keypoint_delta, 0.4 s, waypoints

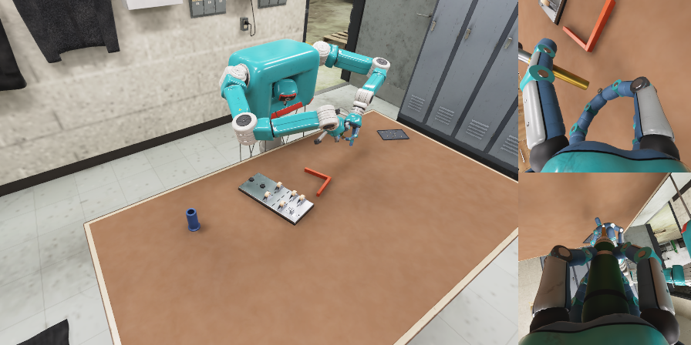R 330 650 1041, 44 64 63, 0 -70 72, 27, tips 0 -21 122, 22 0 122, 0 19 123, -19 0 122. L 402 763 1137, -38 76 -52, -68 14 72, 0, tips 0 6 111, 76 0 121, 0 -5 111, -76 0 122. Base. Camera 895, 0 65 76, 100 0 0

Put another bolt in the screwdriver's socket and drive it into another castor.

R501500500499489511499509490t500530479i457497460m500458465r541497464 L499499499501499499501499499t500495496i500500500m500509492r500500500 B500500500
